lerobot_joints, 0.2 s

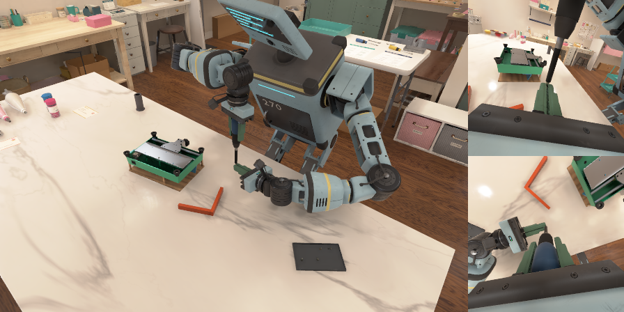R joints 140 8 -88 91 -72 95 -86, 452 34 253, 1 0 -100, -18 -98 0, 34. L joints 85 47 -72 103 -33 45 -87, 456 45 116, -14 -98 -14, -99 14 0, 2. Torso joints 347. Base. Camera 1126 597 827, -61 -52 -60, -65 76 1
{"right_j1.pos": 140.2, "right_j2.pos": 7.6, "right_j3.pos": -87.8, "right_j4.pos": 90.6, "right_j5.pos": -71.7, "right_j6.pos": 94.7, "right_j7.pos": -85.6, "right_grip.pos": 31, "left_j1.pos": 84.7, "left_j2.pos": 47.2, "left_j3.pos": -71.7, "left_j4.pos": 103.2, "left_j5.pos": -33.2, "left_j6.pos": 45.3, "left_j7.pos": -87.3, "left_grip.pos": 1, "t1.pos": 347.1, "forward.pos": 0.0, "left.pos": 0.0, "turn_left.pos": 0.0}

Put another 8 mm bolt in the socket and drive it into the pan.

{"right_j1.pos": 140.0, "right_j2.pos": 7.7, "right_j3.pos": -87.9, "right_j4.pos": 90.8, "right_j5.pos": -71.9, "right_j6.pos": 94.5, "right_j7.pos": -85.5, "right_grip.pos": 0, "left_j1.pos": 84.7, "left_j2.pos": 47.2, "left_j3.pos": -71.7, "left_j4.pos": 103.2, "left_j5.pos": -33.2, "left_j6.pos": 45.3, "left_j7.pos": -87.3, "left_grip.pos": 0, "t1.pos": 347.1, "forward.pos": 0.0, "left.pos": 0.0, "turn_left.pos": 0.0}
